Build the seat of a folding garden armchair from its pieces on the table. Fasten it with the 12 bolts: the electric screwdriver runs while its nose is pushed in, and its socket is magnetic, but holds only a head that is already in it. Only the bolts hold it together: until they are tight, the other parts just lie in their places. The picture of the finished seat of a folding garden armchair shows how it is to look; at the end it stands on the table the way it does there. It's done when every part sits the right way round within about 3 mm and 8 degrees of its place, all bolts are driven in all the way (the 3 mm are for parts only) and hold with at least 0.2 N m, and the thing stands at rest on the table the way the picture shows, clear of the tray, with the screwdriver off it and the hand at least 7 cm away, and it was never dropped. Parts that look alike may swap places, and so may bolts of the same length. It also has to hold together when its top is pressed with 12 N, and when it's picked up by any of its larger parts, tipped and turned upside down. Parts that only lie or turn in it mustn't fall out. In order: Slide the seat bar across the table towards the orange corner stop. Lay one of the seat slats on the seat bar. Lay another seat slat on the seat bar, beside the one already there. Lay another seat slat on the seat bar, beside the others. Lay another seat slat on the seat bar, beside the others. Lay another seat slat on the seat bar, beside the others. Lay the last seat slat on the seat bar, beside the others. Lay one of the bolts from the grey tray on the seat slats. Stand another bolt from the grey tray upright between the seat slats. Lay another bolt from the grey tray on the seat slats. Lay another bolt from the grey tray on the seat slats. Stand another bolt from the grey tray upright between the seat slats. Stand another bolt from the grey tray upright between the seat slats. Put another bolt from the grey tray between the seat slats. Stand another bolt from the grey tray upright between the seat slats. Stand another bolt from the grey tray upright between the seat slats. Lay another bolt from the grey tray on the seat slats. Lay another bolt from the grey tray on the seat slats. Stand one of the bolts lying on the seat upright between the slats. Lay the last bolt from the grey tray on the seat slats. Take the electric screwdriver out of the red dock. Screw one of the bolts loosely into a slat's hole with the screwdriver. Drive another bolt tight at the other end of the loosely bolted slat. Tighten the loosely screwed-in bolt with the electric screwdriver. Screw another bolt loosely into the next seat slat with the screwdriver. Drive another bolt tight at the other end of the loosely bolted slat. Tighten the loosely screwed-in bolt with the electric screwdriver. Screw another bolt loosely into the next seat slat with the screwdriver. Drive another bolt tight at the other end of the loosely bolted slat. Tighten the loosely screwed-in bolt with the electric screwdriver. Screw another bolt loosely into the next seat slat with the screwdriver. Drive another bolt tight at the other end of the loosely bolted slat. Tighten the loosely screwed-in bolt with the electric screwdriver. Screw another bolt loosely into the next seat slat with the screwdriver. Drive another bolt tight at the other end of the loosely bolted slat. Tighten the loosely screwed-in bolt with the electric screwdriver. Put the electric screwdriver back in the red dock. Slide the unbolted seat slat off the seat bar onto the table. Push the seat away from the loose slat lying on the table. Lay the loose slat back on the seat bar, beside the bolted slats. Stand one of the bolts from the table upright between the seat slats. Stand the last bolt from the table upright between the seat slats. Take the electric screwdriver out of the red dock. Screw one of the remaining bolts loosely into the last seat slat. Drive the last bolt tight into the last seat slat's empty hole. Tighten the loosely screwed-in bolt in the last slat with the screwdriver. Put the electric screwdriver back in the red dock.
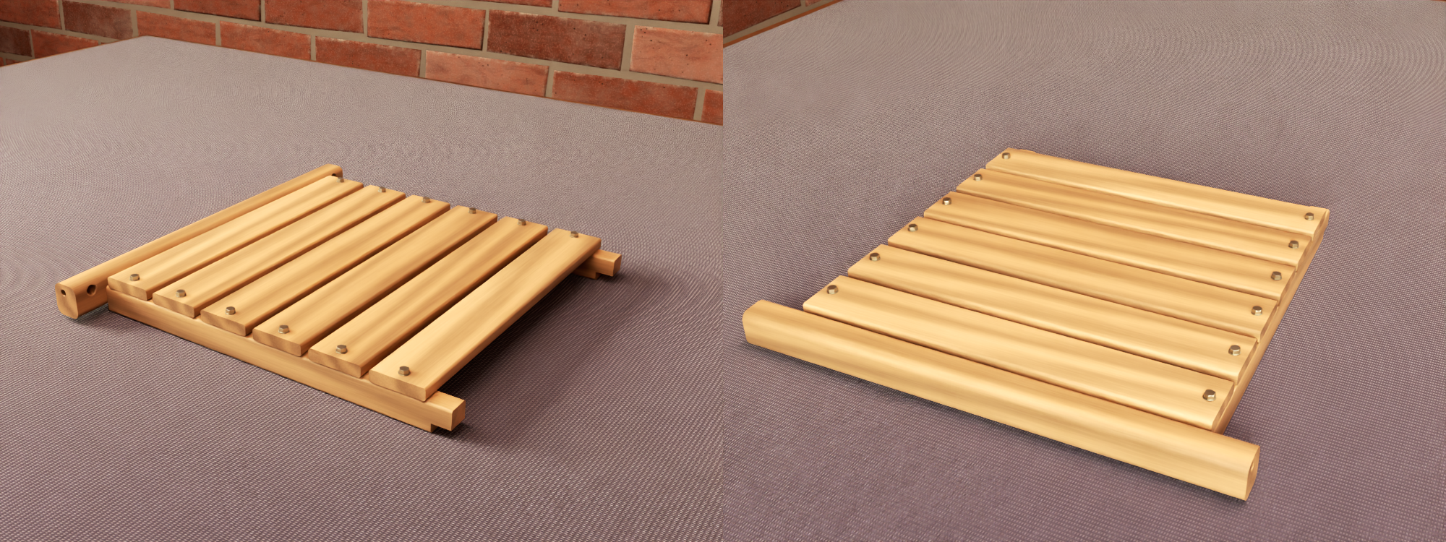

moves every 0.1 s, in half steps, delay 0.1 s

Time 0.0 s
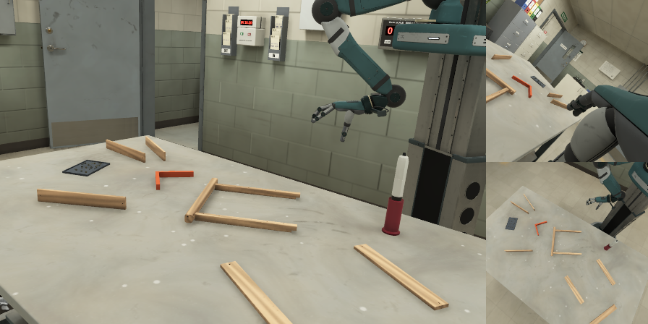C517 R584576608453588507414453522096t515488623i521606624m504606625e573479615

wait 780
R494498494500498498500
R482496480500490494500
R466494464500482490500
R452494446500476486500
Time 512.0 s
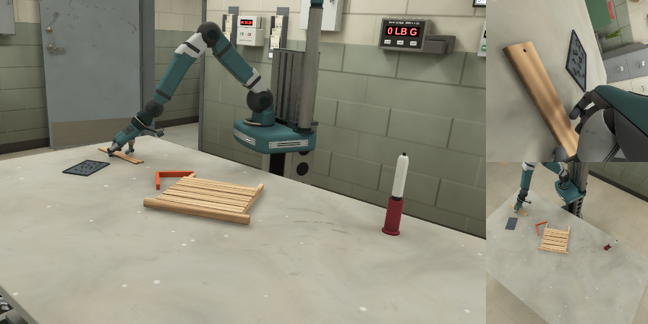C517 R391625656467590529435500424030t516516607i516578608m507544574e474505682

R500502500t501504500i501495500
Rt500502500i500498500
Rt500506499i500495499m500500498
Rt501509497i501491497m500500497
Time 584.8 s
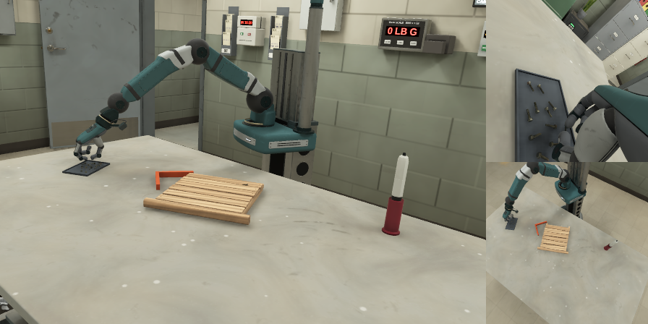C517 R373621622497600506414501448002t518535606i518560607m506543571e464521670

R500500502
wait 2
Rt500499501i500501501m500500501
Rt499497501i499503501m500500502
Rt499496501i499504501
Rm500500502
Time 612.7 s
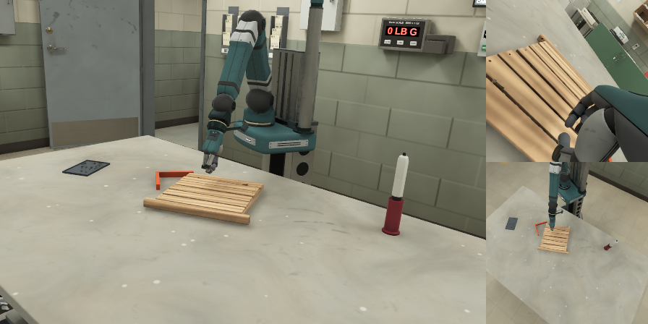C517 R491612580496600501474500404004t517533606i518561608m506544574e516492663

R594496470496494488500
R586498472498496490500
R574500478498496490500
R556500484
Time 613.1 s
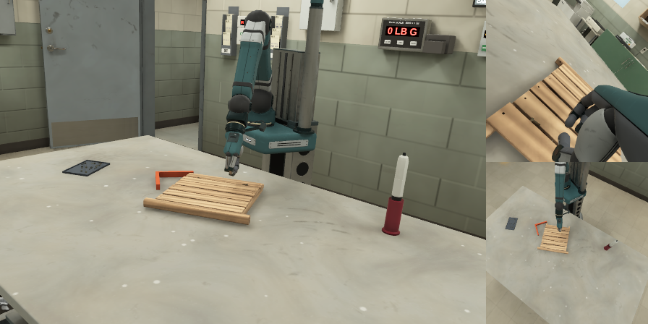C517 R507611575503600500477500403004t517533606i518561608m506544574e520493661

R538500490498498496500
R520500494
hold
hold
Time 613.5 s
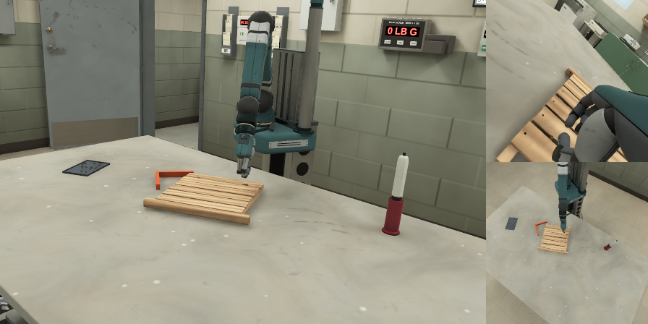C517 R515611572506600499478500402004t517533606i518561608m506544574e523493660

hold
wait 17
R498504502
R494516504500502500500
R488526504
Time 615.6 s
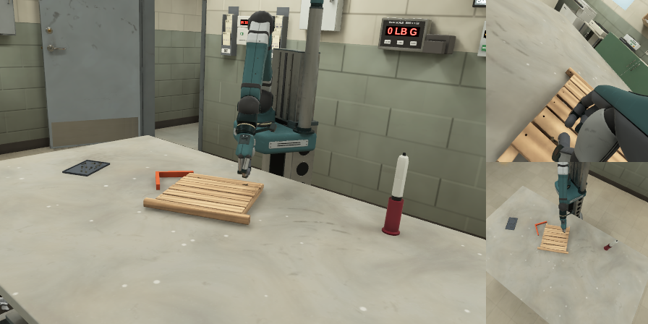C517 R515611572506600499478500402004t517533606i518561608m506544574e523493660

R486528502500504500500
R488526502
R492516502
R496508500
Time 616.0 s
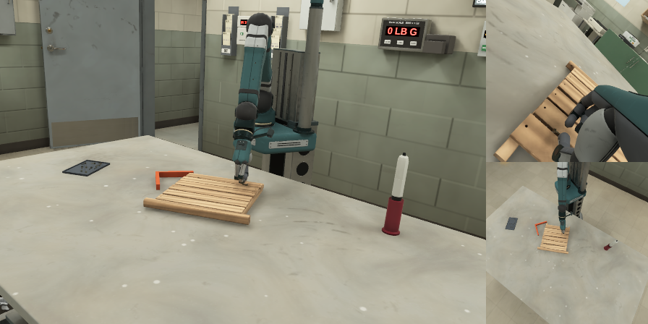C517 R513617573506600499476500403004t517533606i518561608m506544574e521495656

R498506500
R498506500
R498506500
hold
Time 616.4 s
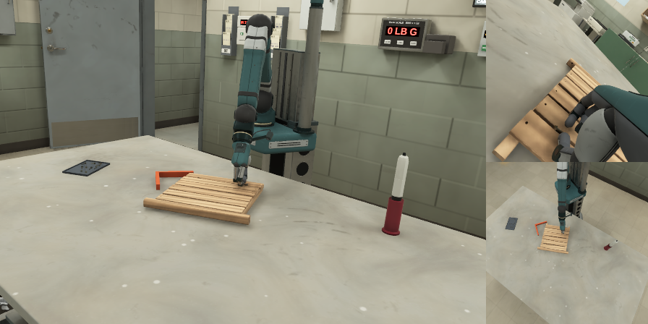C517 R512619573506600499476500403004t517533606i518561608m506544574e521496655

R500502500
hold
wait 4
R500500500
R500502500
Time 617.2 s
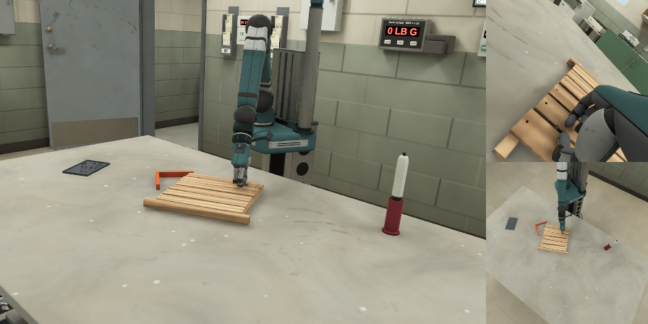C517 R512619573506600499476500403004t517533606i518561608m506544574e521496655

hold
R500502500
R500504500
hold
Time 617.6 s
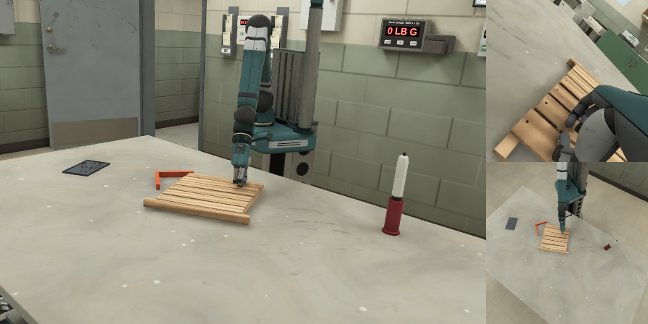C517 R512619573506600499476500403004t517533606i518561607m506544574e521496655

R500502500i500500501
hold
hold
Rt501500500
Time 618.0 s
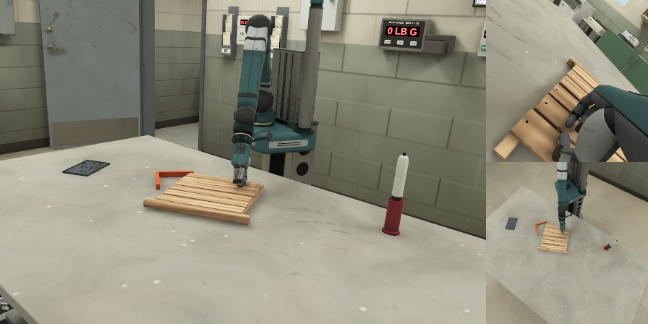C517 R512619573506600498476500403004t517533606i518560608m506544574e521496654

hold
hold
hold
Ri499501501
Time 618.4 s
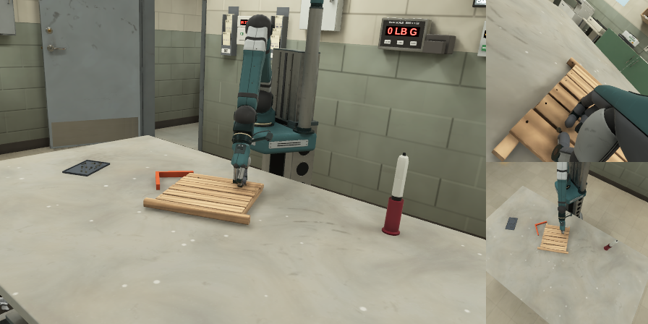C517 R512619573506600498476500403004t518533606i518560608m506544574e521496654

Rt499500500
hold
hold
hold
hold
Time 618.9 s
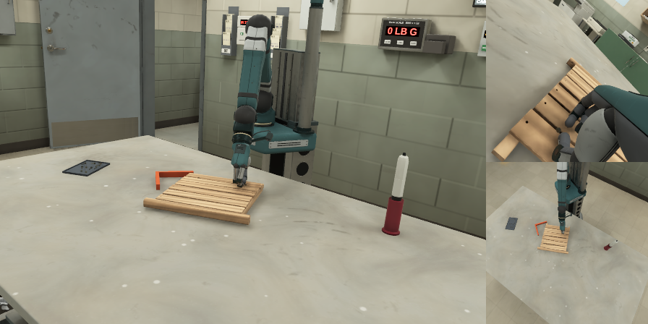C517 R512619573506600498476500403004t517533606i518561608m506543574e521496655

hold
Ri500500499
hold
hold
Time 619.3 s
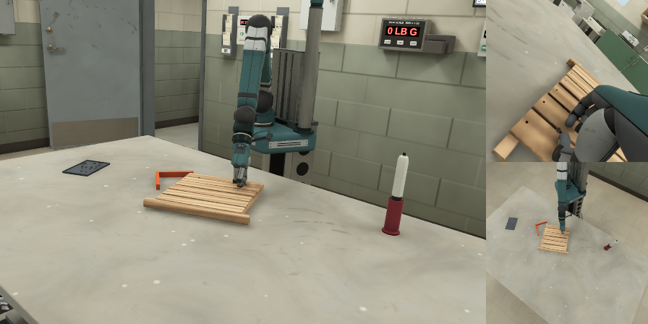C517 R512619573506600498476500403004t517534606i518561608m506543574e521496655

hold
Ri500500501
R500500502t501500501
R502498504
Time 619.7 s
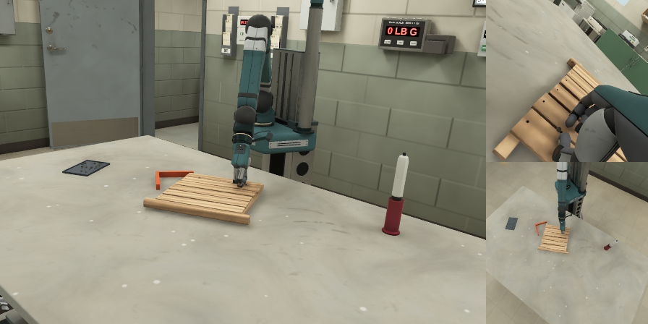C517 R512619573506600499476500403004t517534606i518561607m506544574e521497654

R502500506
R502500506
R502500506
R502500506i500499500
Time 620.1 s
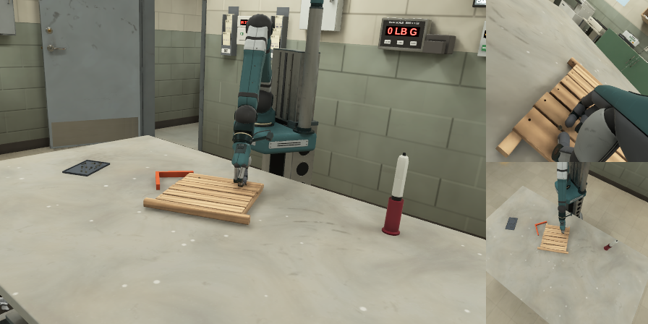C517 R513619574506600499476500403004t518534607i518561608m506544574e521496655

R502500506
R500500506t500499499
R500500506
R500498506
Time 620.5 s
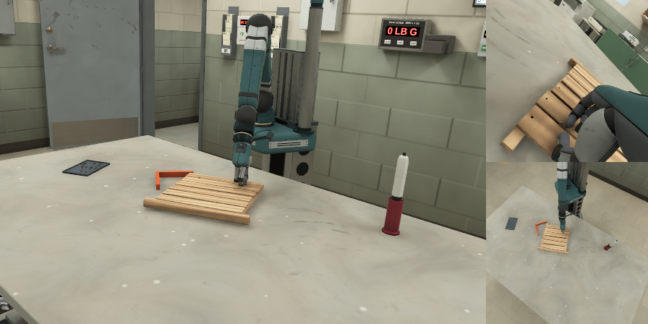C517 R513619575506600499476500403004t518533606i518560608m506544574e521496656

hold
R500494502t500500501
R500490500
R498490500
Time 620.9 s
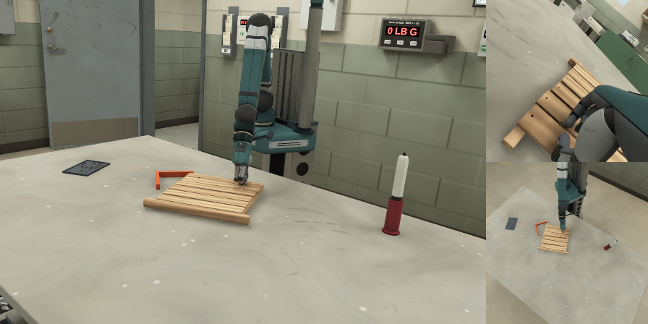C517 R513618576506600499476500403004t518533607i518560608m506544574e521495657

hold
hold
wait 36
R500494500
R496478500
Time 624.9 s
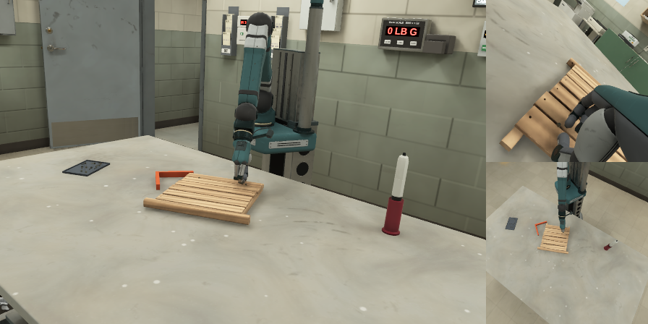C517 R513617576506600499476500403004t518533607i518560608m506544574e521495657

R486464498500504500500
R454466496500510500500
R422478490500516500500
R398488486502518500500
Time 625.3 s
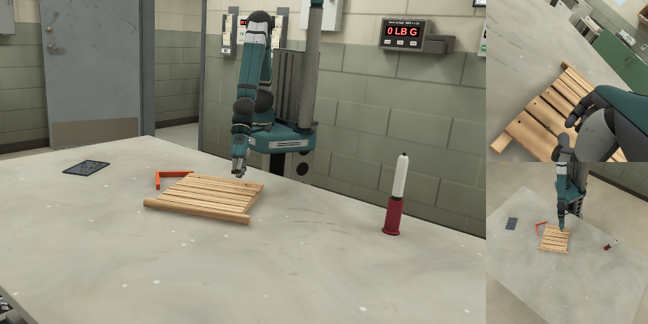C517 R509612575506600498473500404004t518533607i518560608m506544574e521493661

R392492484502520502500
R390494485500520502500
R390496489500518502500
R390498493500518502500
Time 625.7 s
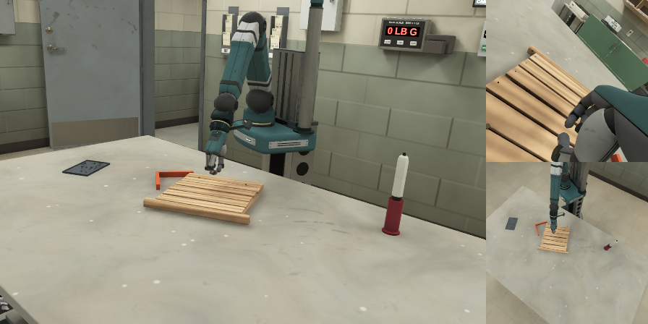C517 R488610572506600498460501408004t518533607i518560608m506544574e514495659

R390496499500518502500
R392494508500518502500
R392492516500518502500
R390496519500518502500
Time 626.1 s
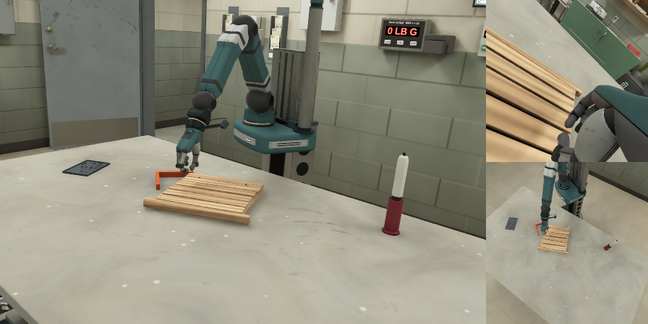C517 R464609571505600498447501415004t518533607i518560608m506544574e504498657

R388500521500518502500
R392502526500518502500
R398500530500518502500
R398500532500518502500
